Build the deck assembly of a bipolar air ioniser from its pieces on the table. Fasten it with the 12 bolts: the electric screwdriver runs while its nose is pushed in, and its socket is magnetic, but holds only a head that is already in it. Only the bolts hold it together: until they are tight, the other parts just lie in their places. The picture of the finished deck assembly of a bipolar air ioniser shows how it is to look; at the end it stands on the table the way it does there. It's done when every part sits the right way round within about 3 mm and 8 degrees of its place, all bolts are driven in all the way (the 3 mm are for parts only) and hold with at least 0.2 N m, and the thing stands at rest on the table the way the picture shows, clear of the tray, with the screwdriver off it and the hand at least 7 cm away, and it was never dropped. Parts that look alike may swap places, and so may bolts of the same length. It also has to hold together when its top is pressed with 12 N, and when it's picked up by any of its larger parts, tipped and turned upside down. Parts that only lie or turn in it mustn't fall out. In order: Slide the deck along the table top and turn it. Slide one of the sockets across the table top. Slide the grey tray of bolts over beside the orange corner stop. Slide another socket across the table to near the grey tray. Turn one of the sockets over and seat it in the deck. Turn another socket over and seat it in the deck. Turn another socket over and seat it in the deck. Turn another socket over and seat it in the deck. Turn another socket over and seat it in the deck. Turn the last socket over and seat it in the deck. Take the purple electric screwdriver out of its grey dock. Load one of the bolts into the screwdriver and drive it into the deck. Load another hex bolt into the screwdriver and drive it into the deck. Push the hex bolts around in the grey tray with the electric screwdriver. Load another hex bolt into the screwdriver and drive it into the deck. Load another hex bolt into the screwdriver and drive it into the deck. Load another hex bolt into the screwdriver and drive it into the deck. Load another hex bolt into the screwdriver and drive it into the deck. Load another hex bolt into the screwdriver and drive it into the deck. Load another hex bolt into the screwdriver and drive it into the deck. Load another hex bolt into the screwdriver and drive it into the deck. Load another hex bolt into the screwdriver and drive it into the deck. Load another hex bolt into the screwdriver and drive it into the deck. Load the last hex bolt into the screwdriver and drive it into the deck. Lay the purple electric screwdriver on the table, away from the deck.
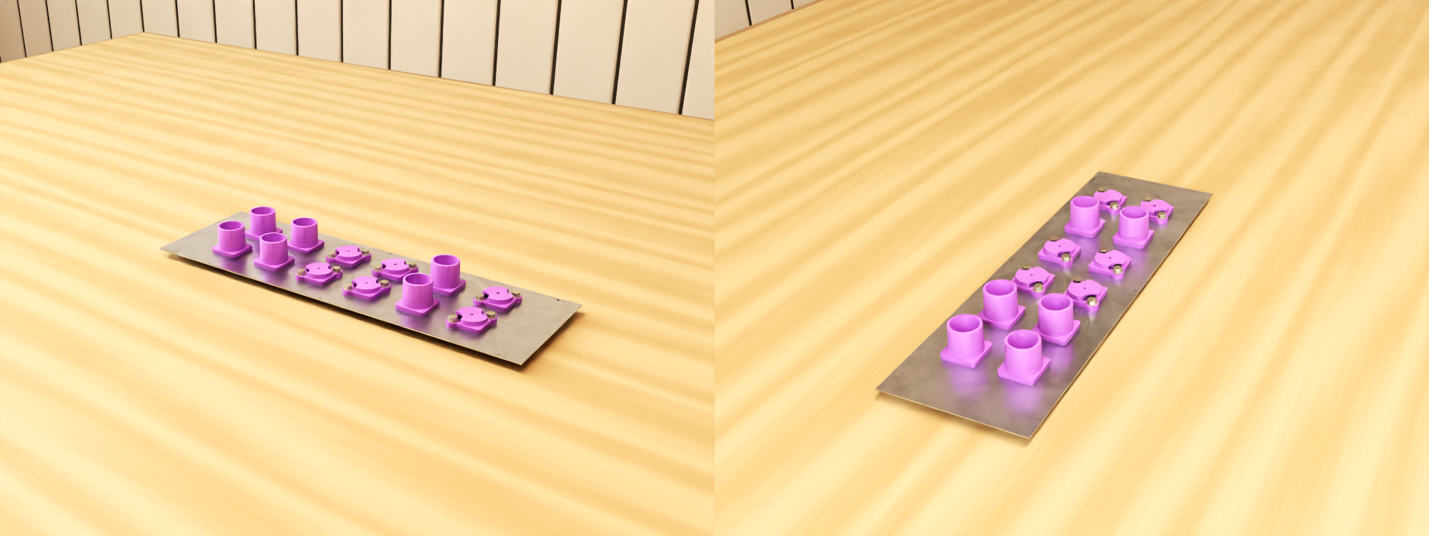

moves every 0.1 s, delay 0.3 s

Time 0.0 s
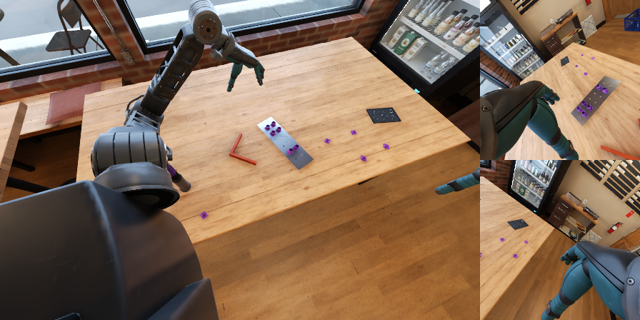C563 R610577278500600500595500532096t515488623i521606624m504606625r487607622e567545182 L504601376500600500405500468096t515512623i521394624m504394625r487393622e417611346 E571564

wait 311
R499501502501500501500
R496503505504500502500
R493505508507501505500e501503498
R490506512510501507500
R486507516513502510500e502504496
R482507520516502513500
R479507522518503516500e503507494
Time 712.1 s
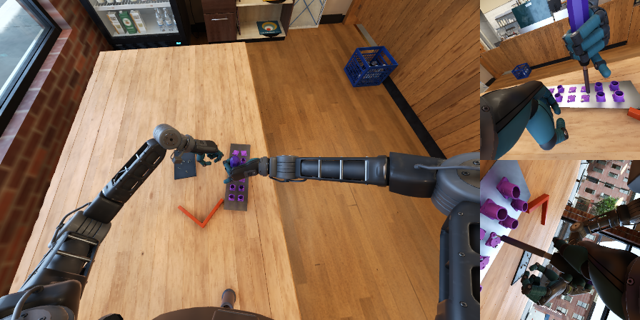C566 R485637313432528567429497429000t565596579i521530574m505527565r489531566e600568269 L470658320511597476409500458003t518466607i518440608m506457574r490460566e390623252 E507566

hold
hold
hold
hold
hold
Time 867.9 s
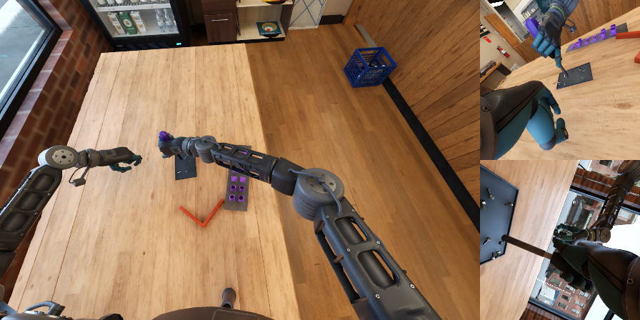C566 R426639337448529580416500446000t565595579i521529572m505527564r488530564e545597268 L389657312500600500421500439003t518466607i518440608m506457574r490460566e361601210 E507566

R503504505
hold
hold
hold
hold
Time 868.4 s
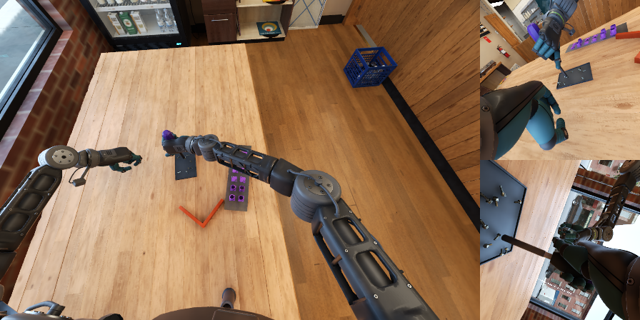C566 R427641339448529580416500446000t565595579i521529572m505527564r488530564e544598268 L389657312500600500421500439003t518466607i518440608m506457574r490460566e361601210 E507566

hold
R500500500
R500501500
R500502500
R500502500
R499502500
hold
R499501500
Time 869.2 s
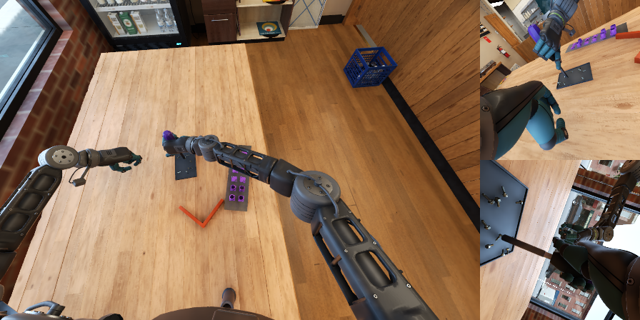C566 R428642339448529580416500446000t565595579i521529572m505527564r488530564e544599267 L389657312500600500421500439003t518466607i518440608m506457574r490460566e361601210 E507566

R500502500
R500502500
R500499500
hold
hold
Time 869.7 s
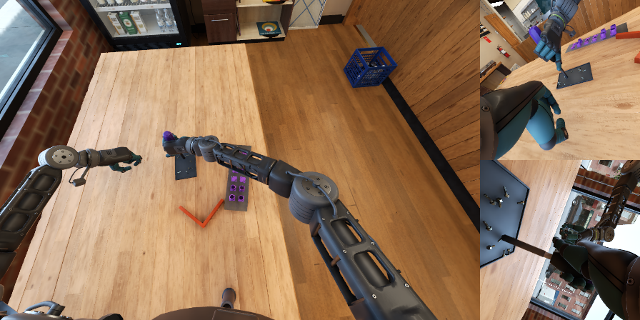C566 R427643339448529580416500446000t565595579i521529572m505527564r488530564e543599267 L389657312500600500421500439003t518466607i518440608m506457574r490460566e361601210 E507566

hold
hold
hold
hold
R501500500
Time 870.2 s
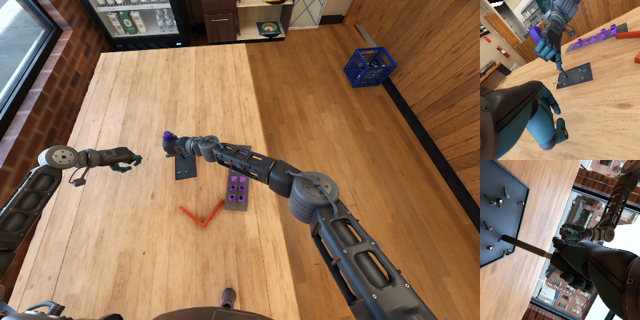C566 R427643339448529580416500446000t565595579i521529572m505527564r488530564e543599267 L389657312500600500421500439003t518466607i518440608m506457574r490460566e361601210 E507566

R503500496
R506500490
R508500487
R509500488
R507498490
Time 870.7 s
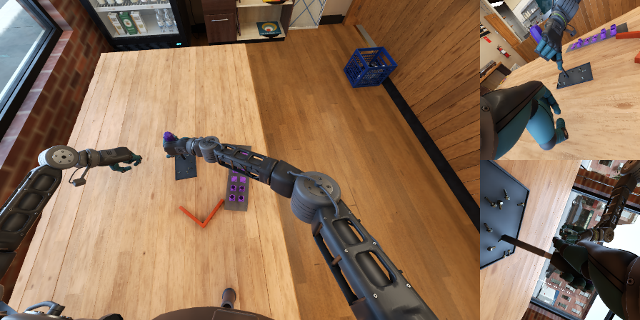C566 R429643336448529580416500446000t565595579i521529572m505527564r488530564e546600267 L389657312500600500421500439003t518466607i518440608m506457574r490460566e361601210 E507566

R506495492
R503488495
R501484498
R499488500
hold
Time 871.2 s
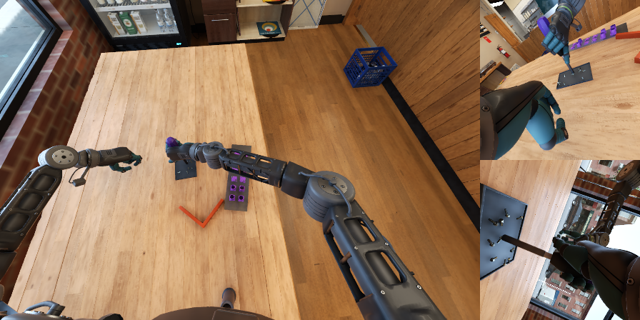C566 R432641332448529580416500446000t565595579i521529572m505527564r488530564e554599268 L389657311500600500421500439003t518466607i518440608m506457574r490460566e361601211 E507566

hold
R500499500
hold
hold
hold
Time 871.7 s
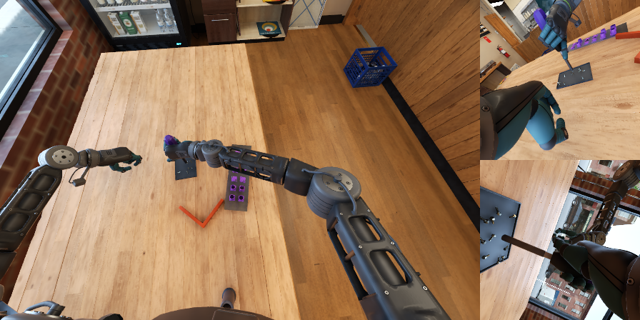C566 R432638332448529580416500446000t565595579i521529572m505527564r488530564e554597269 L389657312500600500421500439003t518466607i518440608m506457574r490460566e361601211 E507566

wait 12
R499492500 L506500504497496496500
R499483500 L515500509493490491500
R504474500499498500500 L521499513491486488500
R511470499499495499500 L522499513490485487500
R525478492500494499500 L523500513490485487500
R539490484500495500500 L524499513491485488500
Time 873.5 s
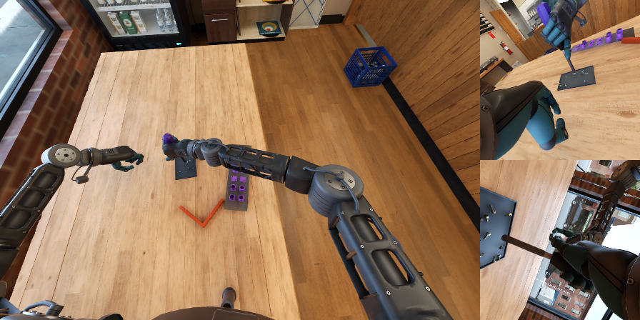C566 R432633332448529580416499445000t565595579i521529572m505527564r488530564e556592272 L393657314509599494427502431003t518466607i518440608m506457574r490460566e361602215 E507566

R548499481499496500500 L525500513491483489500
R549501481499495500500 L527502514492482491500
R549501482500495500500 L529505515494481496500
R549501481500496500500 L531508514497480503500
R549502480499496499500 L532511512500481509500
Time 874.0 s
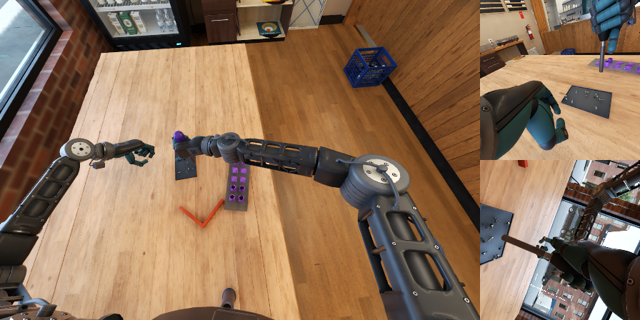C566 R452628330441529575421499438000t565595579i521529572m505527564r488530564e581587276 L409659326535592483452502412003t518466607i518440608m506457574r490460566e367608226 E507566

R548503480499496499500 L530513511503483513500
R546502482500496500500 L529515511504483514500
R543502483500496500500 L529518511503483514500
R529502488 L526518510503485514500
R512501496 L522515510503487512500
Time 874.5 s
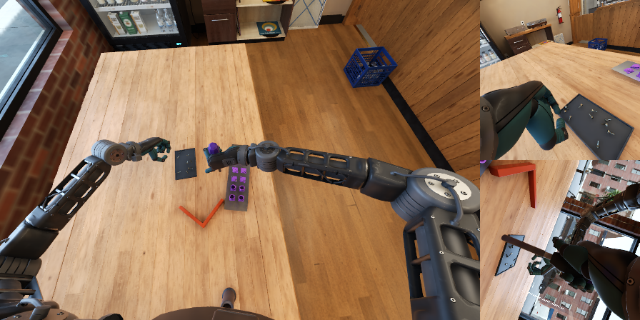C566 R476627314435529570426500432000t565595579i521529572m505527564r488530564e603583259 L423663328527596493484497401003t518466607i518440608m506457574r490460566e369612226 E507566

R500500500499499500500 L513509507502491508500
R498500501 L504504503
hold
R500500500500500499500
hold
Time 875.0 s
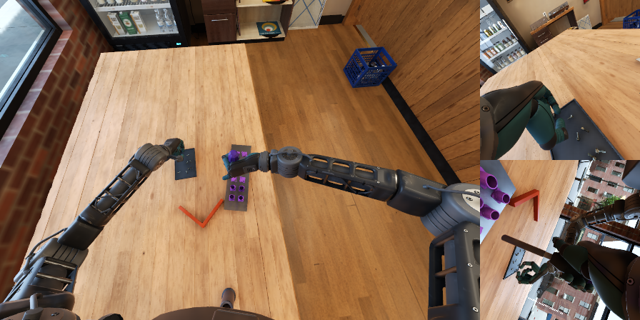C566 R485627310433529568429499430000t565595579i521529572m505527564r488530564e609582255 L434670332509600501507500400003t518466607i518440608m506457574r490460566e381624230 E507566

hold
hold
hold
hold
hold
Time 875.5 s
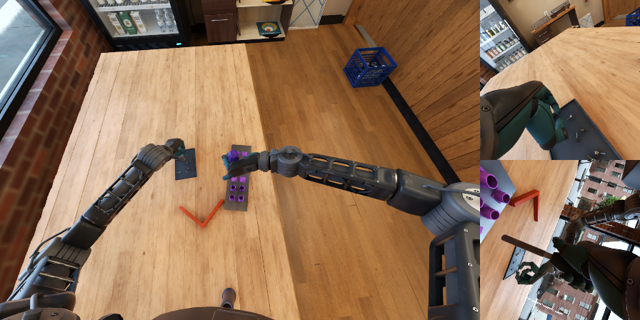C566 R485627310433529568429500430000t565595579i521529572m505527564r488530564e609582255 L433671332509600501507500400003t518466607i518440608m506457574r490460566e381624230 E507566

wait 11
L502501501
L503503502500501500500
L504503502
L504503502500501500500
L504503502500501500500
L504503501500501500500
L503504501500501500500
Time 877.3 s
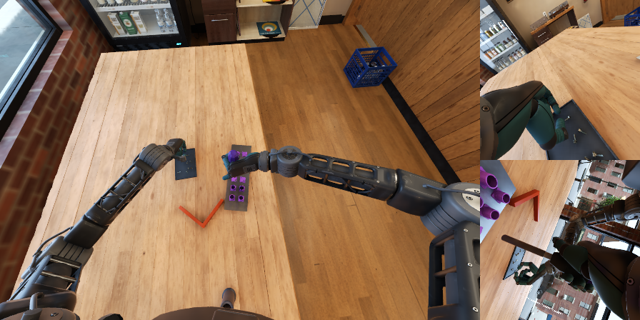C566 R485627310433529568429500430000t565595579i521529572m505527564r488530564e609582255 L435672333509600501506500400003t518466607i518440608m506457574r490460566e382624231 E507566

L503505501500501500500
L502505501
L500505500
L499504500
L500502500
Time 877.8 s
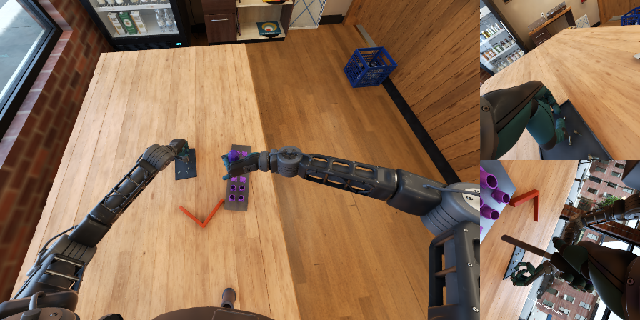C566 R485627310433529568429500430000t565595579i521529572m505527564r488530564e609582255 L437674333509600501504500400003t518466607i518440608m506457574r490460566e384625232 E507566

L501501501
L500501501
L500502500
hold
L500500500
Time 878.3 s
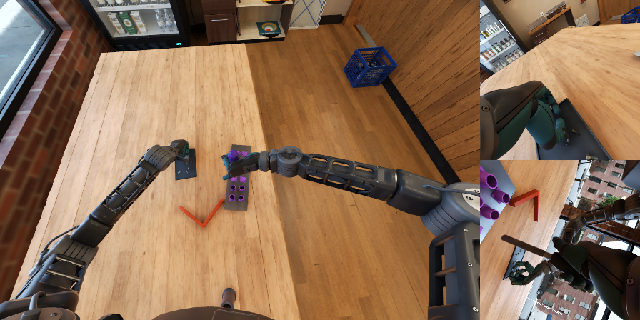C566 R485627310433529568429500430000t565595579i521529572m505527564r488530564e609582255 L437675334509600501504500400003t518466607i518440608m506457574r490460566e384626232 E507566

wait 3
Li499500500
hold
hold
L499501499
L499502498t499496500i500504500
L499502498
Li501505500
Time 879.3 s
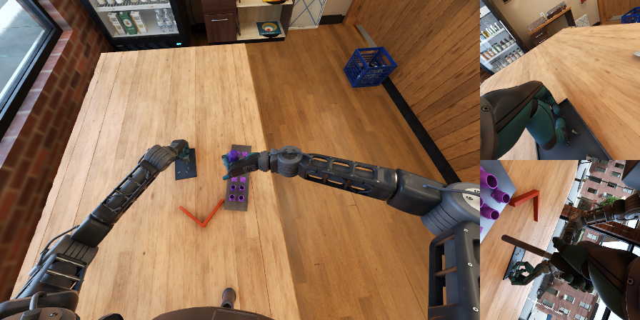C566 R485627310433529568429500430000t565595579i521529572m505527564r488530564e609582255 L437675333509600501504500400002t518466607i518440608m506457574r490460566e384626232 E507566

L500502498t500498500i500505500
Li500505500
Lt500499500
Lt500496500i500503500
Lt500501500i500501500
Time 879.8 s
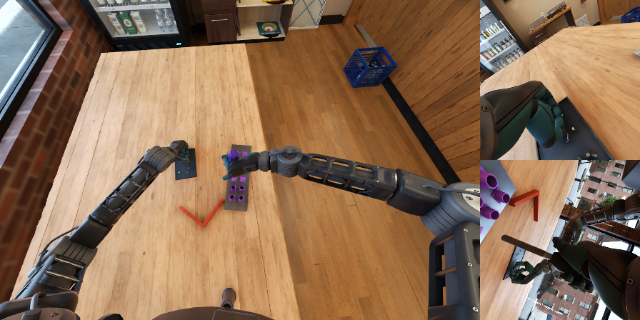C566 R485627310433529568429500430000t565595579i521529572m505527564r488530564e609582255 L436676333509600501504500400000t517461606i519446608m506457574r490460566e384626231 E507566

Lt501499498i501502498
Lt501496497i501505497m500500497r500500497
Lt501495497i501505497
Lm500500497r500500497
Lm500500497r500500497
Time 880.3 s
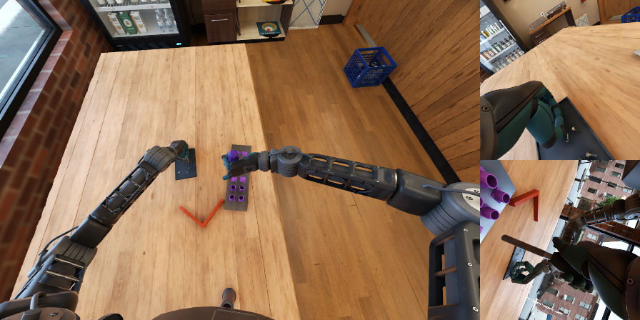C566 R485627310433529568429500430000t565595579i521529572m505527564r488530564e609582255 L436676333509600501504500400000t518461606i519448607m506457573r490460565e384626231 E507566

Lm500500497
Lm500500497r500500497
Lm500500497r500499497
Lm500500497
Lm500500497r500499498
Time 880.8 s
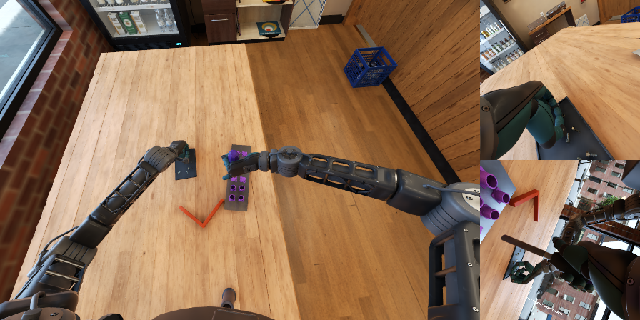C566 R485627310433529568429500430000t565595579i521529572m505527564r488530564e609582255 L436676333509600501504500400000t518461606i519448607m506457568r490460560e384626231 E507566

Lr500499498
Lm500499498
Lr500499499
Lm500499499
hold
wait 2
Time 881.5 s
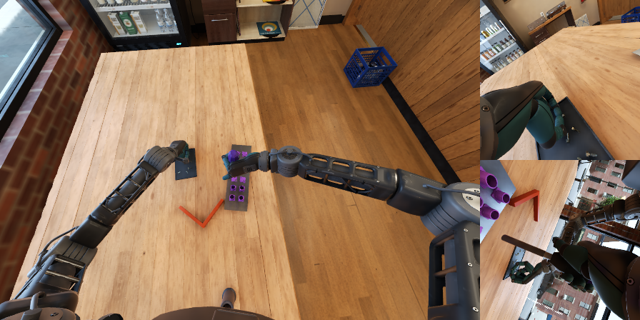C566 R485627310433529568429500430000t565595579i521529572m505527564r488530564e609582255 L436676333509600501504500400000t518461606i519448607m506455563r490457556e384626231 E507566

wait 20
L500493499500501500500
L500480498499503498500
L500476496498508494500
L499482494497514490500
L498489492496518487500
L498491491496519486500
R495495501501500502500 L498492492496518485500
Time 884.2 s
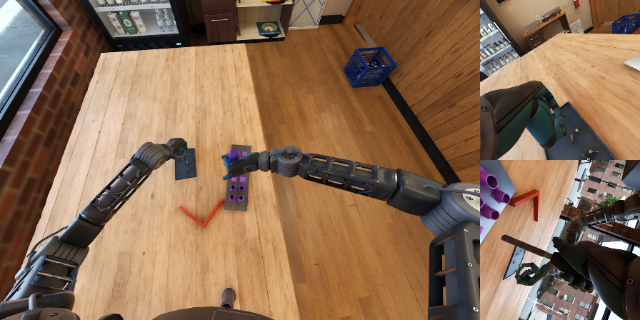C566 R485627310433529568429500430000t565595579i521529572m505527564r488530564e609582255 L437668331517599496492498400000t518461606i519448608m506455563r490457556e378621231 E507566

R486486504503499507500 L499493492496517483500
R475481505504498511500 L499493491496514481500
R468481506505498513500 L498494490496510479500
R463485506506498514500 L498495490495506477500
R460491506506498514500 L499497490494502477500
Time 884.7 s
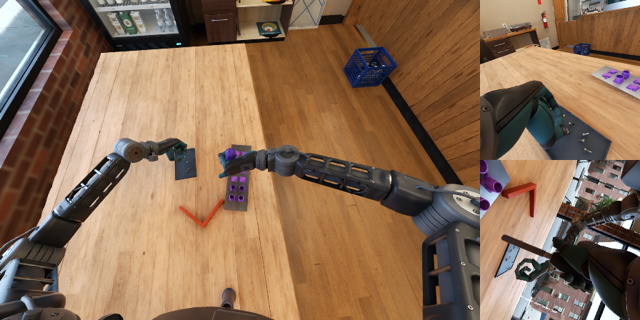C566 R479622311430520568430496429000t565595579i521529572m505527564r488530564e606588255 L437664325541589480460498408000t518461606i519448608m506455563r490457556e372614230 E507566

R458496507506499514500 L499497491493498477500t500496498
R457499508506499514500 L498498491493495478500
R460503507505499511500 L498499490493493478500
R465505506503499508500 L499499490493492478500
R473507505502499505500 L500500491493492479500
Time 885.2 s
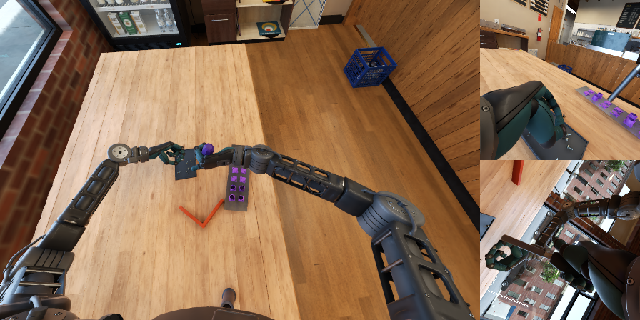C566 R457617315425493566435486425000t565595579i521529572m505527564r488530564e586610256 L438660320573562472460506409000t518461606i519448608m506455563r490457556e376621224 E507566

R480507503 L501500491493493481500
R488506502 L500500493495495486500
L500499497498498493500
R499500500
hold
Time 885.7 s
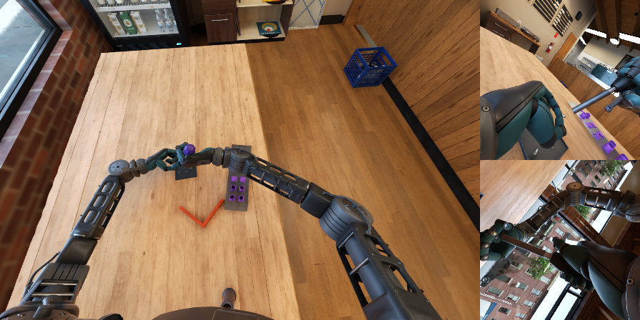C566 R444620317425484565437484424000t565595579i521529572m505527564r488530564e569617256 L438659315593529478475507403000t518461606i519448608m506455563r490457556e384629215 E507566

hold
R500500500
hold
hold
hold
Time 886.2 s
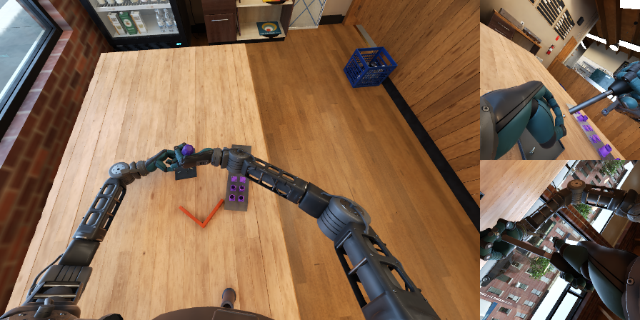C566 R444620317426484565437484424000t565595579i521529572m505527564r488530564e569617256 L438659315594527478475507403000t518461606i519448608m506455563r490457556e384629215 E507566

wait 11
Li501505497
hold
hold
hold
hold
hold
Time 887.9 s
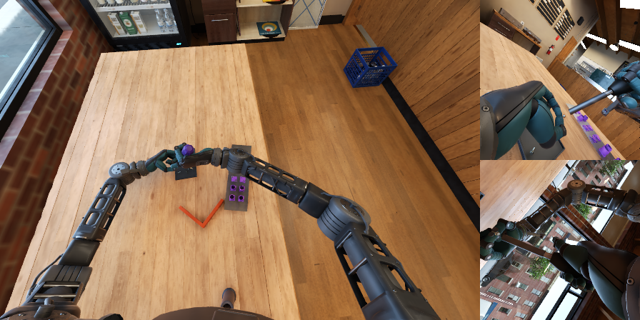C566 R444620317426484565437484424000t565595579i521529572m505527564r488530564e569617256 L438659315594527478475507403000t518461606i520448608m506455563r490457556e384629215 E507566

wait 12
R500500500 L500500500500499500500
R499504500 L500500500501497499500
R498507500 L500501500502495499500
R498505500 L500500500502496499500
hold
hold
R500499501
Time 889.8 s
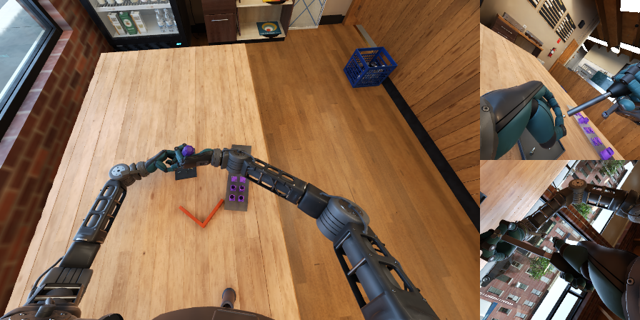C566 R445624323425484565437484424000t565595579i521529572m505527564r488530564e570620262 L440661321595527483480509402000t518461606i520448608m506455563r490457556e387632218 E507566

hold
hold
L500500500
hold
hold
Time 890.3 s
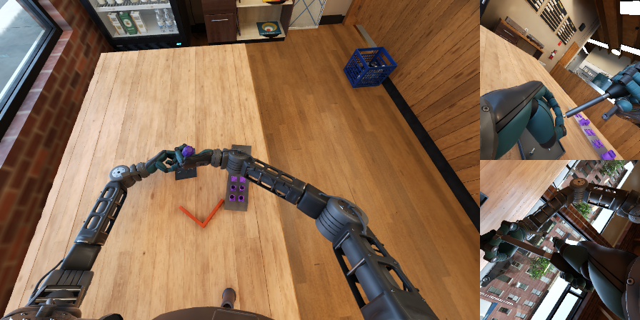C566 R443622317425484565437484424000t565595579i521529572m505527564r488530564e568618256 L438659315595527484481509402000t518461606i520448608m506455563r490457556e385631212 E507566

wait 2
Lt500496499
hold
R499500501
R499501501
hold
R499500500
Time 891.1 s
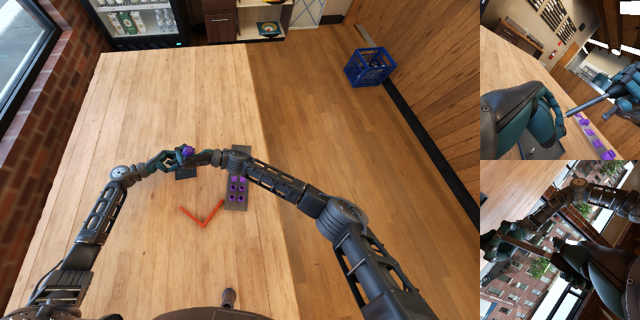C566 R443622317426484565437484424000t565595579i521529572m505527564r488530564e568618256 L438659315595527484480509402000t518460606i520448608m506455563r490457556e385631212 E507566

R498500501
R499501501
hold
hold
R499500501
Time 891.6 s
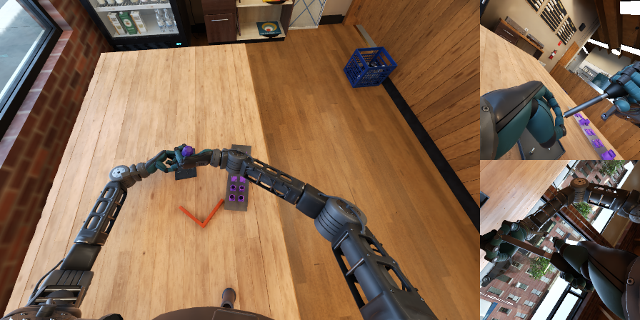C566 R442623318425484565437484424000t565595579i521529572m505527564r488530564e567618256 L438659315595527484481509402000t518460606i520448608m506455563r490457556e385631212 E507566

R499500500
L500500500501498500500
L500500500502496500500
R500501500 L500501499502495499500
L500501499502495499500
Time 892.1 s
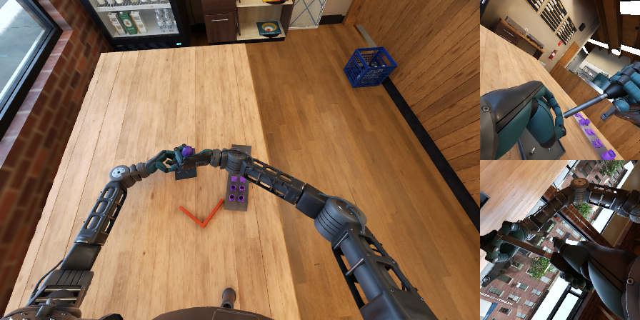C566 R442623318425484565437484424000t565595579i521529572m505527564r488530564e567618256 L438659315595527485482510402000t517460606i520448608m506455563r490457556e385631212 E507566

R500499501 L500500500501498500500
L500500500499502500500t501496498
R499498502 L500500501498505501500
R498499501 L500500501498505501500
L500500500498505501500
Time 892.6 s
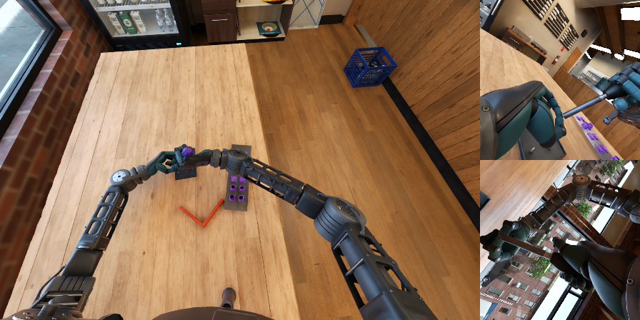C566 R442623318425484565437484424000t565595579i521529572m505527564r488530564e567618256 L438659315596526490486512402000t517460606i520448608m506455563r490457556e387632209 E507566

R500500499 L501500500497505501500
L501500500497505501500
R501500501 L500500501497505501500
L500500500498504501500
R499500502
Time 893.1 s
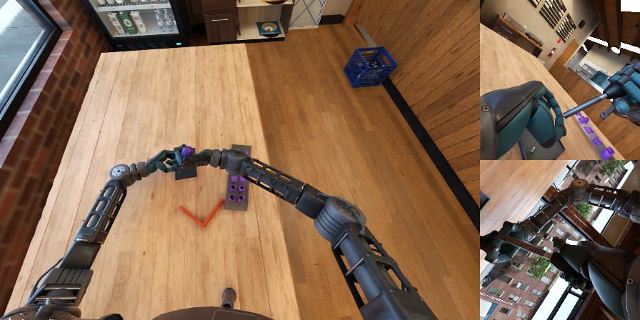C566 R442623317425484565437484424000t565595579i521529572m505527564r488530564e567618256 L438659315594527479477507403000t518460606i520448608m506455563r490457556e384630214 E507566

R499500501
R500499501 L500500500
R501498501
R502497501
R502496500
